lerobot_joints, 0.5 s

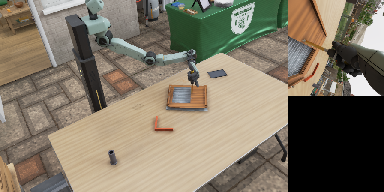R joints 36 56 46 -74 -93 -1, 472 -587 175, -91 -24 -33, 27 -96 -4, 0, tips 80 114 95, 28 39 87, 7 37 71, -15 38 65. Torso joints 483. Base. Camera -449 -1860 1331, 31 71 -63, 88 -47 -10
{"j1.pos": 36.5, "j2.pos": 55.7, "j3.pos": 46.3, "j4.pos": -73.8, "j5.pos": -93.4, "j6.pos": -1.1, "grip.pos": 0, "thumb_x.pos": 79.6, "thumb_y.pos": 114.4, "thumb_z.pos": 94.7, "index_x.pos": 28.2, "index_y.pos": 38.9, "index_z.pos": 86.7, "middle_x.pos": 6.8, "middle_y.pos": 37.4, "middle_z.pos": 71.2, "ring_x.pos": -14.8, "ring_y.pos": 37.7, "ring_z.pos": 64.9, "t1.pos": 483.5, "forward.pos": 0.0, "left.pos": 0.0, "turn_left.pos": 0.0}

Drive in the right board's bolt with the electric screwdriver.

{"j1.pos": 36.6, "j2.pos": 55.4, "j3.pos": 46.4, "j4.pos": -73.5, "j5.pos": -93.2, "j6.pos": -0.7, "grip.pos": 0, "thumb_x.pos": 79.3, "thumb_y.pos": 114.1, "thumb_z.pos": 95.4, "index_x.pos": 27.9, "index_y.pos": 39.8, "index_z.pos": 83.8, "middle_x.pos": 6.2, "middle_y.pos": 39.4, "middle_z.pos": 69.5, "ring_x.pos": -15.1, "ring_y.pos": 40.0, "ring_z.pos": 62.7, "t1.pos": 483.5, "forward.pos": 0.0, "left.pos": 0.0, "turn_left.pos": 0.0}
